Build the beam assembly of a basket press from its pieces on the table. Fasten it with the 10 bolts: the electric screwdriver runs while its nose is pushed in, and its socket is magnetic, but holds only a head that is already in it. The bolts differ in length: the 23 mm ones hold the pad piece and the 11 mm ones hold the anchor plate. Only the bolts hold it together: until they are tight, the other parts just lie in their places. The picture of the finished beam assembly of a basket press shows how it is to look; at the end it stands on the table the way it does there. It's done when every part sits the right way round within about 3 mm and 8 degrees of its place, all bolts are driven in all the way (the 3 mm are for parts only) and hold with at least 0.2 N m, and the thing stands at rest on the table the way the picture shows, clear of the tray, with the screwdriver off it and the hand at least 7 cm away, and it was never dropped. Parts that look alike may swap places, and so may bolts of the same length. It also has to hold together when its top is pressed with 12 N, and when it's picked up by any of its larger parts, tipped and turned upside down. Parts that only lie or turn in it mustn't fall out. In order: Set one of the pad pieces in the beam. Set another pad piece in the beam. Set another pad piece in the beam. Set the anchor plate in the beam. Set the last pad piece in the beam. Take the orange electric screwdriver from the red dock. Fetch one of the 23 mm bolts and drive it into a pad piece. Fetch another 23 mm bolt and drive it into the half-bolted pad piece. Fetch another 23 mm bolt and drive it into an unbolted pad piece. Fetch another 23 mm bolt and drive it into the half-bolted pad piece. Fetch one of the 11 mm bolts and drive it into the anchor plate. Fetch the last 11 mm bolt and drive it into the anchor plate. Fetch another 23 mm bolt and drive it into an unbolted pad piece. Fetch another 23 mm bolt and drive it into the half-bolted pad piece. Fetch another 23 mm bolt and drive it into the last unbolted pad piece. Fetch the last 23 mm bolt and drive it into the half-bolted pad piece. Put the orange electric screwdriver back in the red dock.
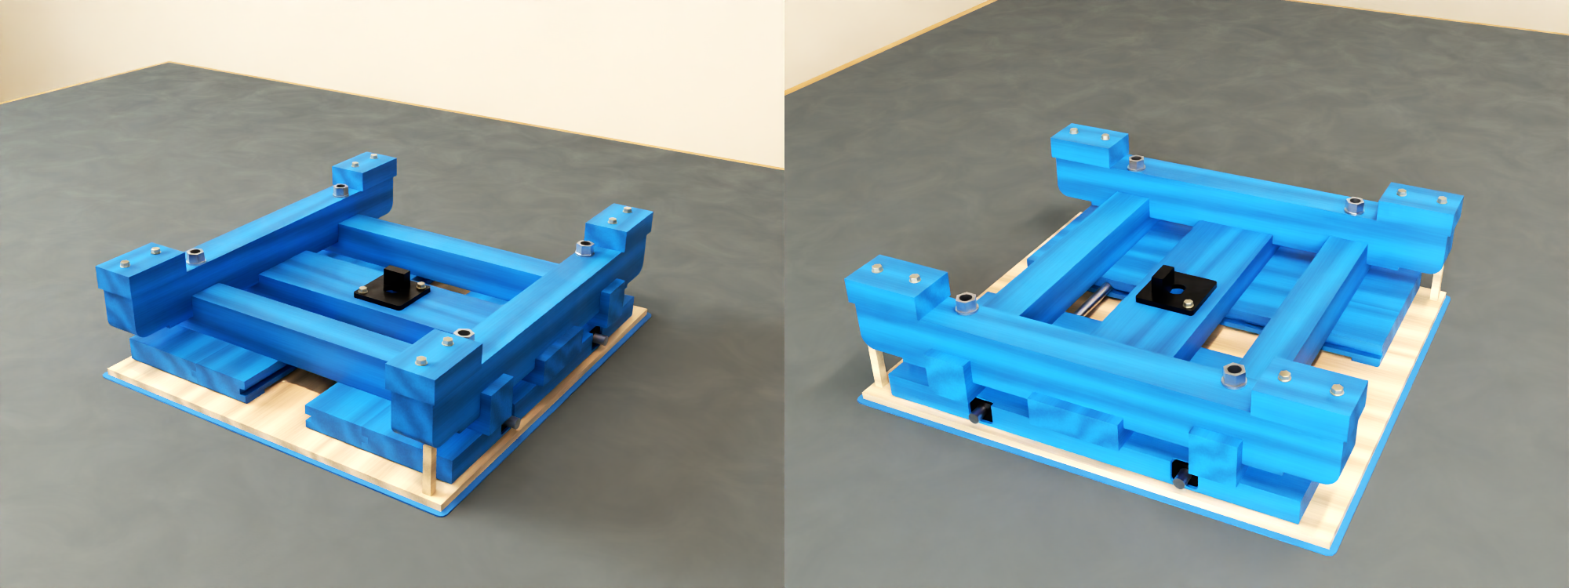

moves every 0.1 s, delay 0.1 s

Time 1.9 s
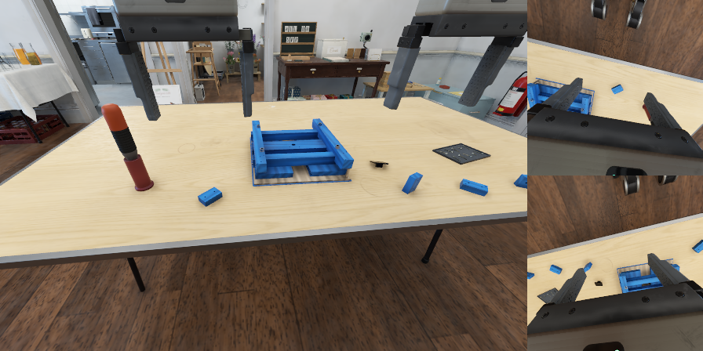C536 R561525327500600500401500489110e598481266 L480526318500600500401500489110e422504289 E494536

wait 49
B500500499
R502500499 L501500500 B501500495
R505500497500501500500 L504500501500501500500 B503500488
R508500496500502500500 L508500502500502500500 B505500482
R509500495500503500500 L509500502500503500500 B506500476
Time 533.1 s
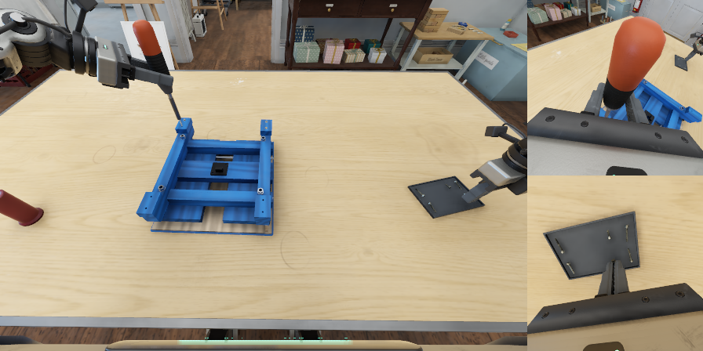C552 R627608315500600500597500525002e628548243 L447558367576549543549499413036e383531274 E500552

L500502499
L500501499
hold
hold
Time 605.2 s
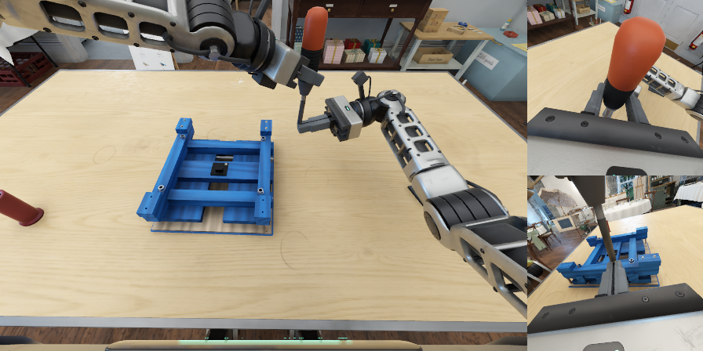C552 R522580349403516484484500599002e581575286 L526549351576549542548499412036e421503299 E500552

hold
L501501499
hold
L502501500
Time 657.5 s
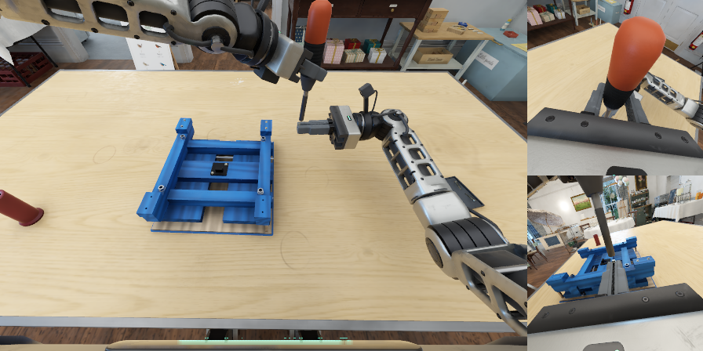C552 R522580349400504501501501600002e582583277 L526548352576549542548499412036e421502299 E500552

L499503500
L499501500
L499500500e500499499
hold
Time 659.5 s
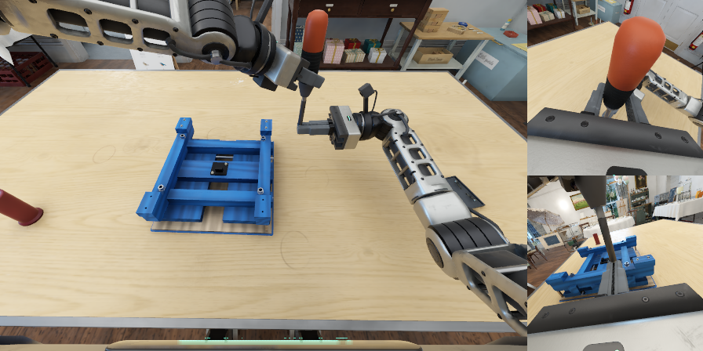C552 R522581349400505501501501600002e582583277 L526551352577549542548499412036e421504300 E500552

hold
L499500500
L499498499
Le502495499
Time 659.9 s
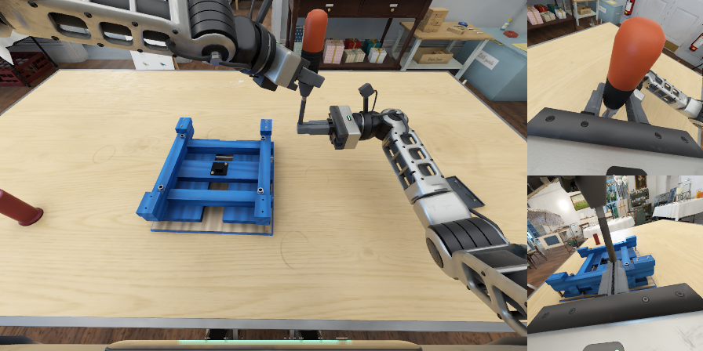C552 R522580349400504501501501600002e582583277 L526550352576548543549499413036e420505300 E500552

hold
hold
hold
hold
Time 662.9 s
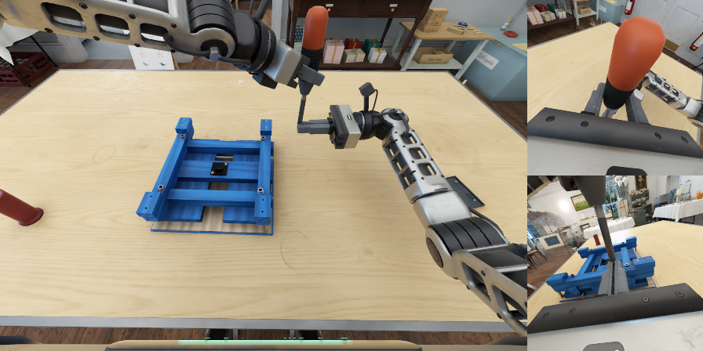C552 R522580349400504501501500600002e582583277 L526549352576549542549499413036e421503299 E500552

L504488501
L504491500
R500502499 L503494500
hold
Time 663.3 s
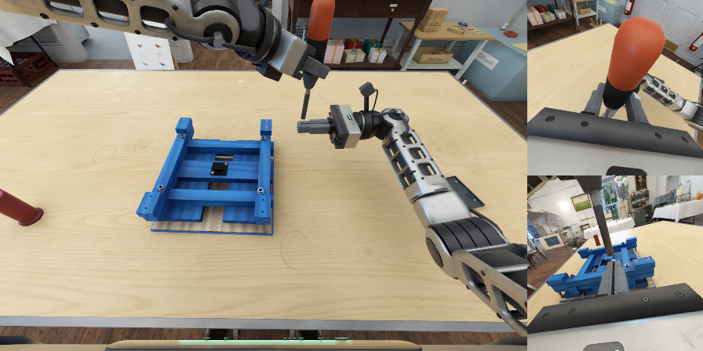C552 R522580349400504501501500600002e582583277 L528546352576549542549499413036e422501299 E500552

R500501500
hold
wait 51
L498502500
L496504500
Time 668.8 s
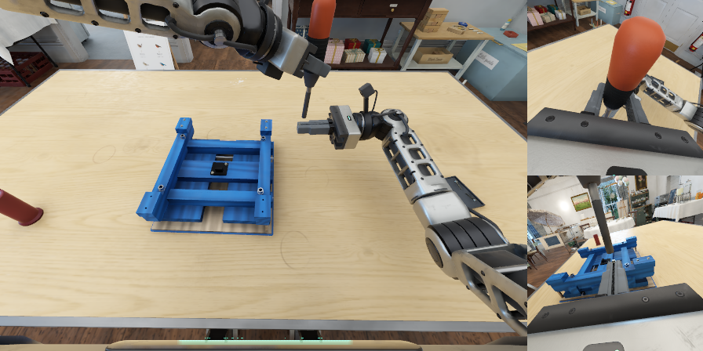C552 R522580349400504501501500600002e582583277 L528545352576549542549499413036e422500299 E500552

L496507500
L497508499e498502500
L497506499
L499503499
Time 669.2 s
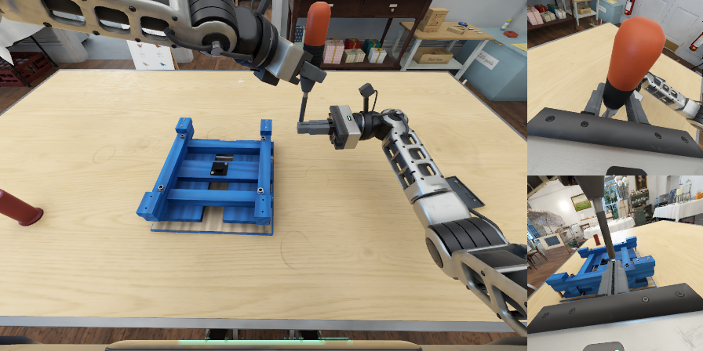C552 R522580349400504501501501600002e582583277 L526549352576549542549499413036e421502299 E500552

L499502500
L499500501
hold
L499500499
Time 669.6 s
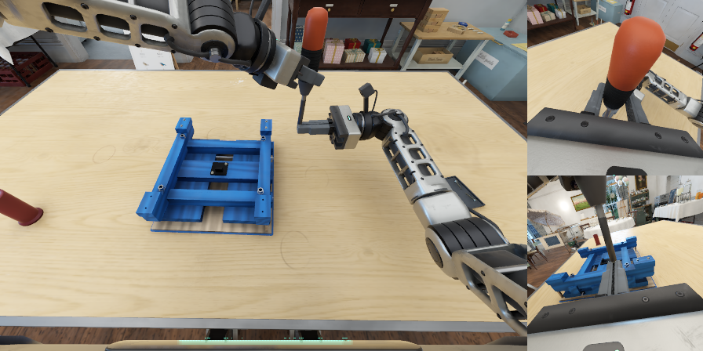C552 R522580349400504501501501600002e582583277 L526550352576549542549499413036e421503299 E500552

L499500498
L500500498
L501500498
L502500498
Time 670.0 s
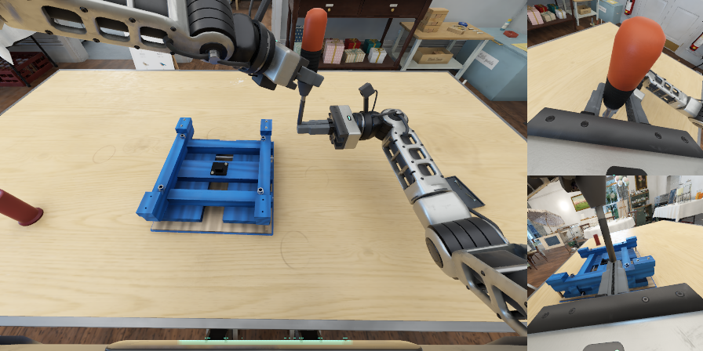C552 R522580349400504501501500600002e582583277 L526550352576549543549499413036e421503299 E500552

L502499499
hold
L501500501
L500500501
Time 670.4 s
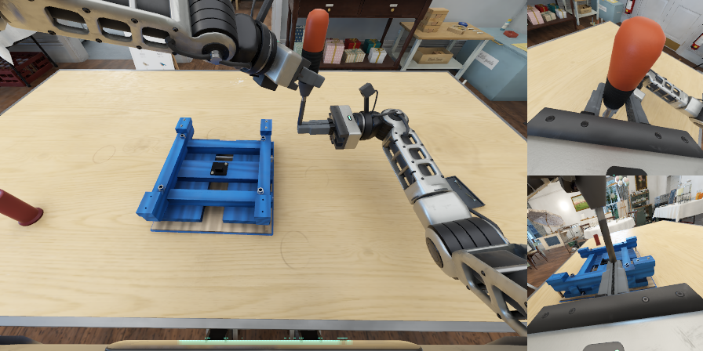C552 R522580349400504501501500600002e582583277 L526550351576549543549500413036e421503299 E500552

hold
L499500499
L500502499
L500504500
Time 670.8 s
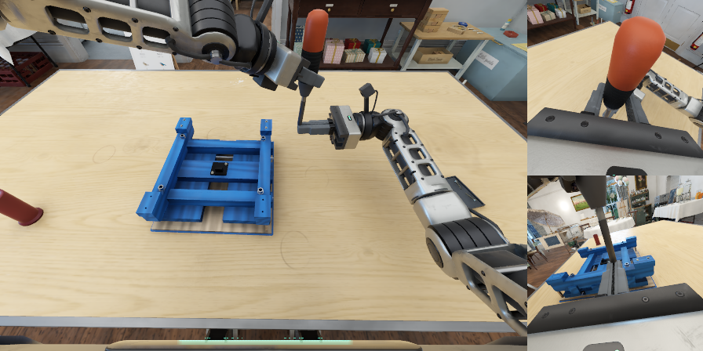C552 R522580349400504501501501600002e582583277 L526550352576549543549500413036e421503299 E500552

L501504500
hold
hold
hold
L500500500
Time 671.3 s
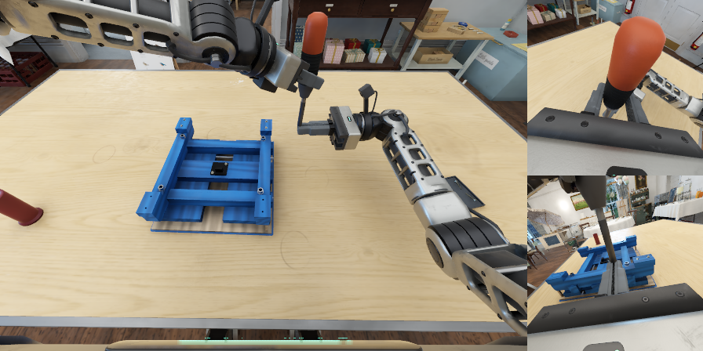C552 R522581349400505501501501600002e582583277 L526551352576549543549500413036e421504300 E500552

L499497500
hold
hold
R500499500
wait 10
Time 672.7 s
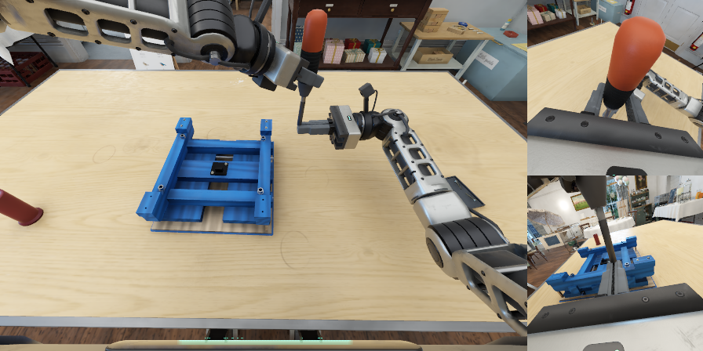C552 R522580349400504501501501600002e582583277 L526550352576549543549499413036e421504299 E500552

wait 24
R500499500500500501514
R500499500500500500510 L500499499
hold
L501496500
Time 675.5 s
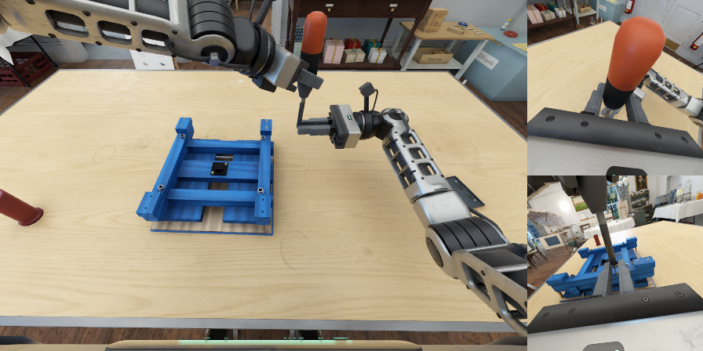C552 R522580349400504501501500600012e582583277 L526551352576549543549499413036e421504299 E500552

hold
R502501500
R505501499
R509500499 L499497498500501500500
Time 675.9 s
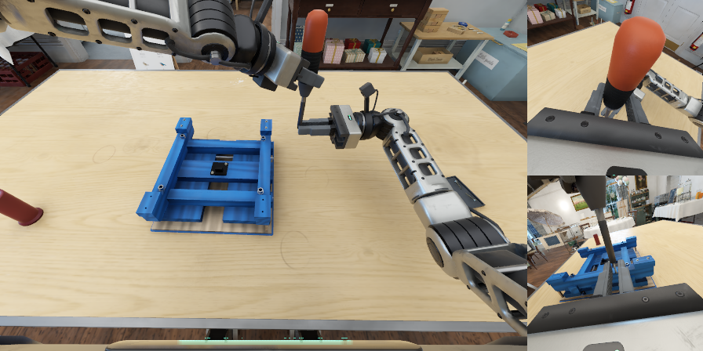C552 R522580349400504501501501600012e582582277 L526550352576549542549499413036e421504299 E500552

R514500500499500499500 L498495497500502500500
R521501499497501497500 L496494491500505500500
R527502497495501494504e514495495 L494494484500508501500
R532502495491501490500 L490493475500512501500
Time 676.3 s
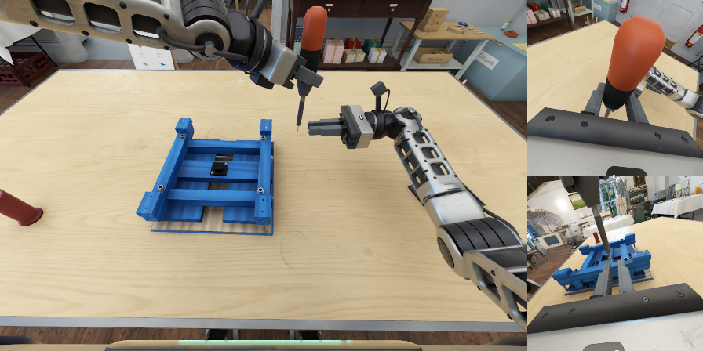C552 R530581349400508501502504600012e586581276 L525549349578549538544499410036e420501298 E500552

R536503495488503486500 L486493466500516501500
R539505493486504483497 L482495458500521501500
R541507490484505481500 L480497451500524500500
R542507489483506480500 L478501450499525499500
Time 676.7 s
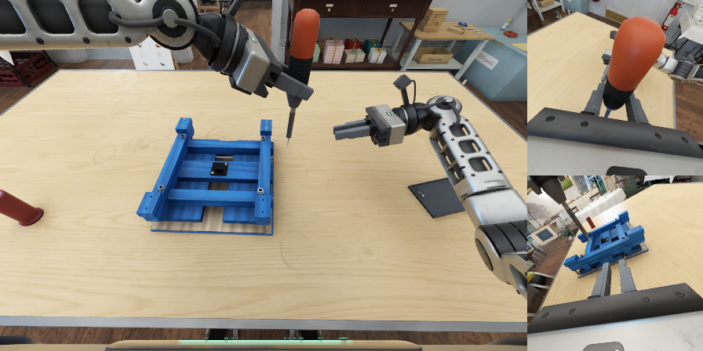C552 R547583346405530503510522597013e596576273 L518547333584551516519500402036e407513296 E500552

R543508489483508480500 L478505452499524499500
R544508489484509480500 L480507458500521499500
R542508490485510480500 L483509465500518498500
R542509491485512480500 L488511473499513498500
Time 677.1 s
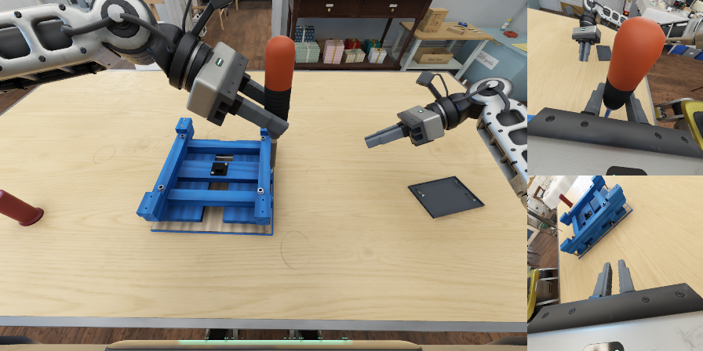C552 R566586341419559503531539586013e609567269 L509549313586550487485500401036e397526290 E500552

R544510491486513480503 L492512481499509499500
R544510490488513479500e513486491 L496511489500505500500
R543510490489514479500 L498509496500502500500
R544511490490516480500 L499507500
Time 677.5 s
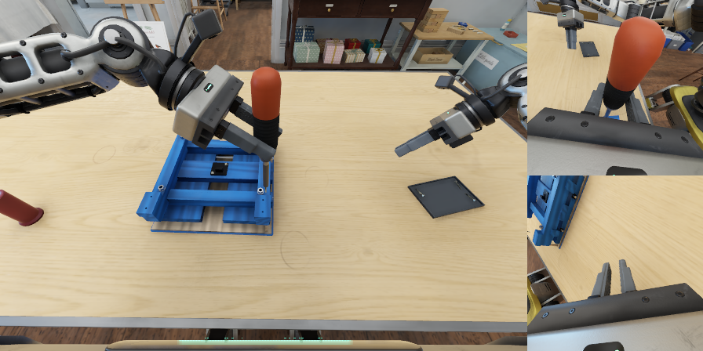C552 R585591337442581503561541568016e616560265 L506554306585548477474499403036e394532287 E500552

R546510490491516480500 L500504501
R546511489492517480500 L501502500
R545512490494518479505
R543514490496517479500
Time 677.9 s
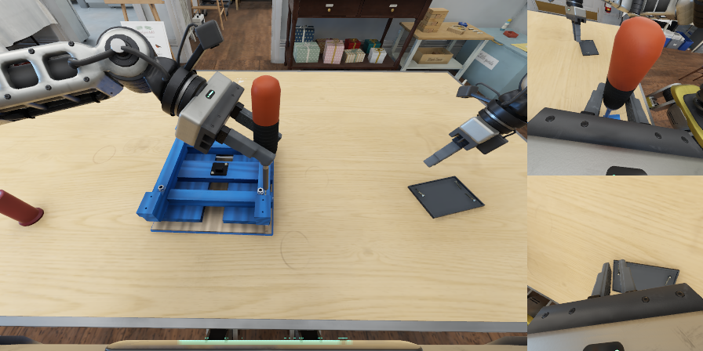C552 R606596332471596502586525544016e621554260 L506556306584548477474499404036e394533287 E500552

R542513491497517480500
R538512492498516483497
R532513493499513486500
R524514495499509489500
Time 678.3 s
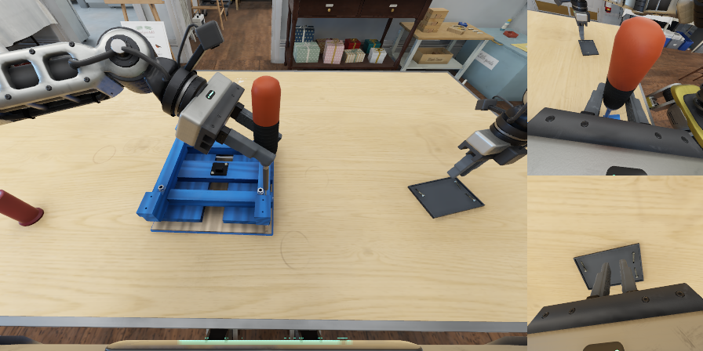C552 R624601328499600502598501520018e624550256 L506556306584548477474499403036e394533287 E500552

R518514497500507492500
R510512498500504495500
R505510499
R501507500
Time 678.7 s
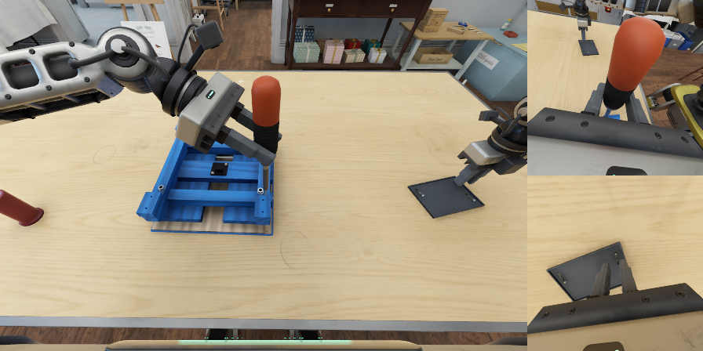C552 R630607327510600501599490511018e624551254 L506556306584548477474499403036e394533287 E500552

R500505499
hold
R500501500
hold
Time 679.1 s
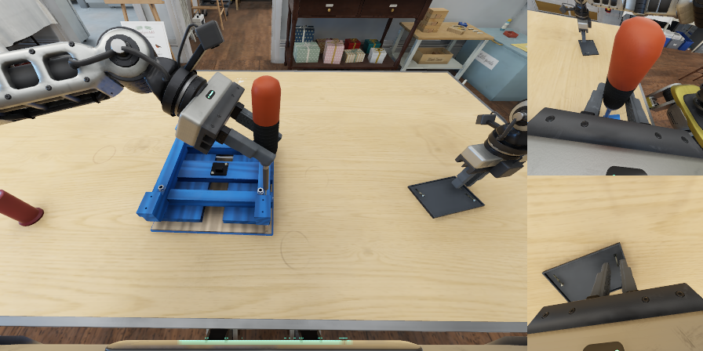C552 R630609327510600501599490511018e624552254 L506556306584548477474499403036e394533287 E500552

R500500500
hold
hold
hold
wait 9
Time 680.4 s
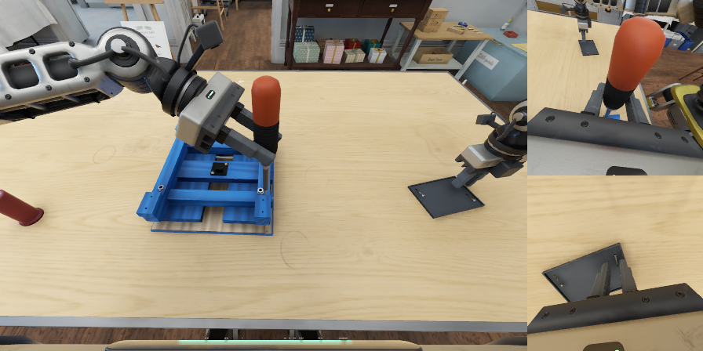C552 R630609327510600501599490511018e624552254 L506556306584548477474499403036e394533287 E500552

hold
hold
hold
hold
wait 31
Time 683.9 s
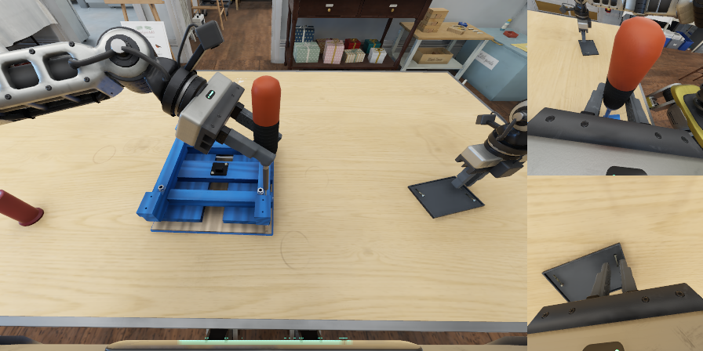C552 R630609327510600501599490511018e624552254 L506556306584548477474499403036e394533287 E500552

hold
hold
hold
hold
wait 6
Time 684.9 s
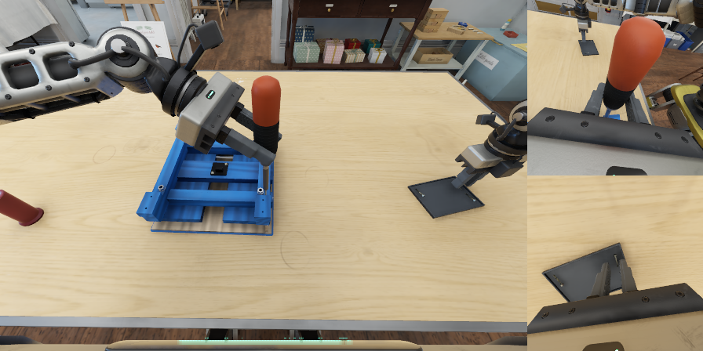C552 R630609327510600501599490511018e624552254 L506556306584548477474499403036e394533287 E500552

hold
hold
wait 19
R500502500 L498500497
R500504499500501500500 L496501495
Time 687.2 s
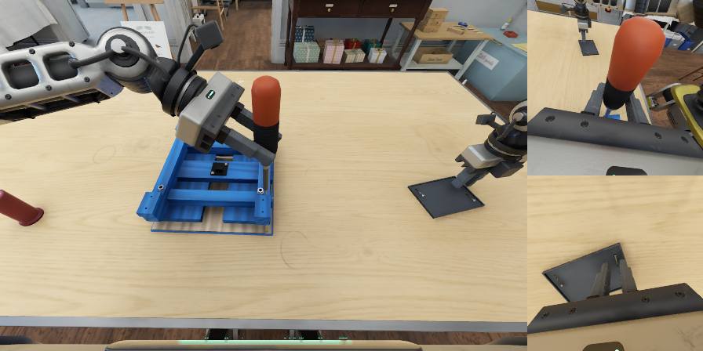C552 R630609327510600501599490511018e624552254 L506556306584548477474499403036e394533287 E500552

R499505499 L497501496
R499506500 L498502497
R500506500 L499503498
R500503500 L500502499
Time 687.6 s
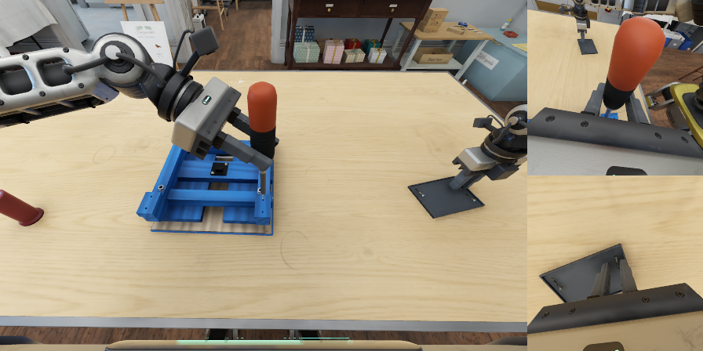C552 R630612327510600501599490510018e624552254 L505557304584548477474499403036e393534286 E500552

L500502500
L500502500
R500501500 L500502500
L500502500
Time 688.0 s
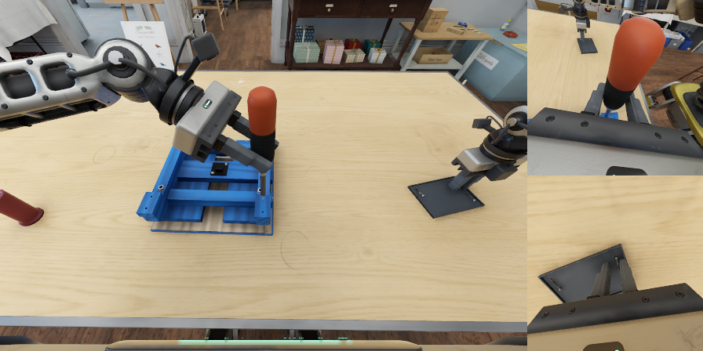C552 R630612327510600501599490510018e624553254 L505558304585548477474499403036e393534286 E500552

hold
hold
hold
hold
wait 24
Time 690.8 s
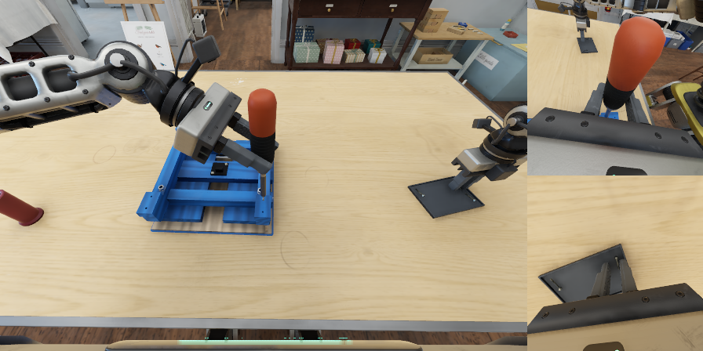C552 R630612327510600501599490510018e624553254 L505559304584548477474499403036e393534286 E500552

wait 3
R500501500500500500494 L500500500
L500502500
R500502500500500501496 L500504500
R500502500500500504500 L500505501
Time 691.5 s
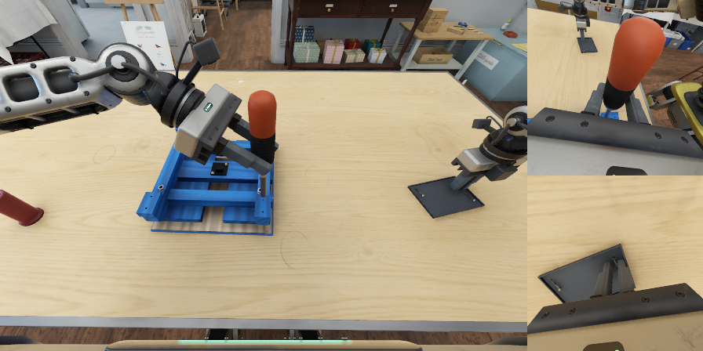C552 R630612327510600501599490510005e624553254 L505560304584548477474499403036e393535286 E500552

R501502500499500506500 L500505500
R501502500499500507500 L500505500
R501502501500500505500 L500503500e500498500
R500501503500500502500 L500501500
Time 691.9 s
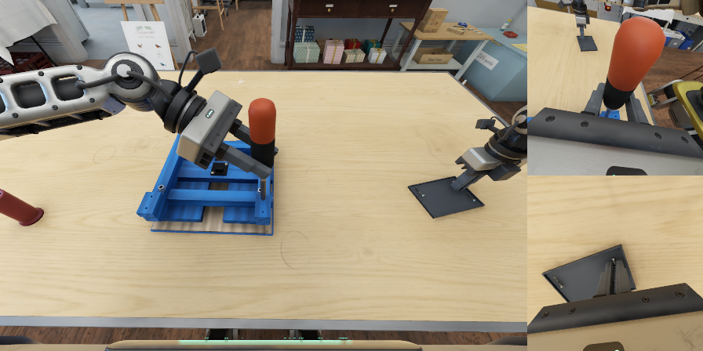C552 R630612327501600500599499511006e623553255 L505562304585548477474499403036e393536286 E500552

R500501504 L500501500
R499500505
R499500504500500500500
hold
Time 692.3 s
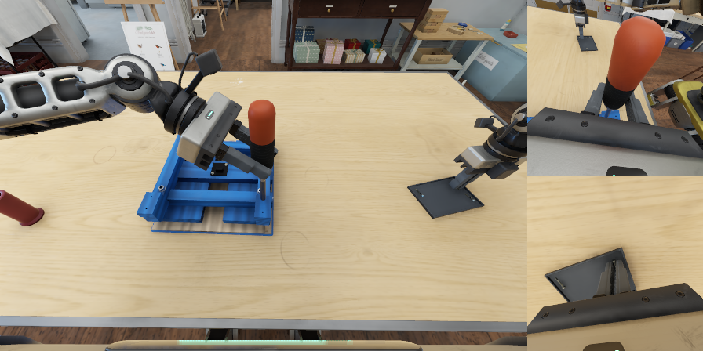C552 R630613329500600500599500510005e622554257 L505563304585548477474499403036e393536286 E500552

hold
R501500500500500500495
hold
R500500500
hold
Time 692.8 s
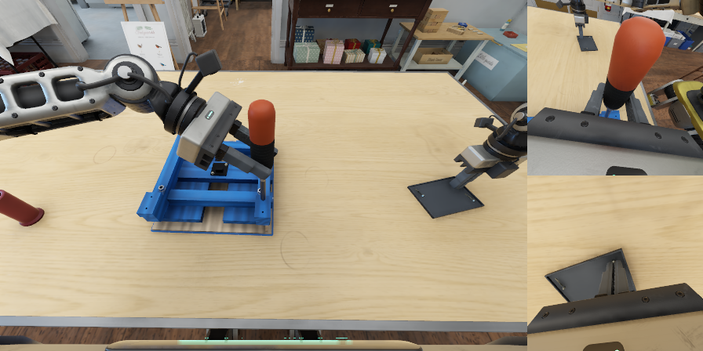C552 R630613329500600500599500510002e622554257 L505563304585548477474499403036e393536286 E500552

hold
hold
R500499500
R500496500
R501492500
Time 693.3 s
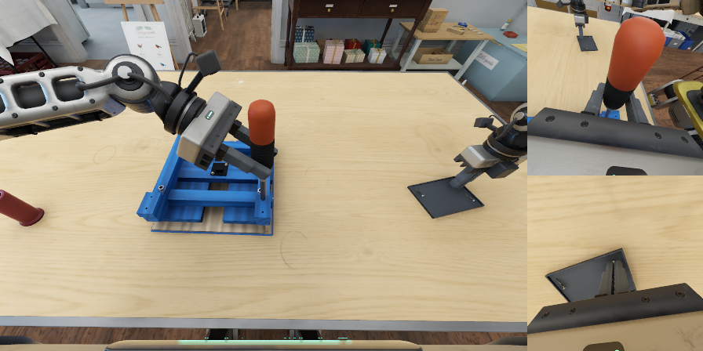C552 R630612329500600500599500510002e622554257 L505563304585548477474499403036e393536286 E500552

R501490500
R500491501
R500495501
hold
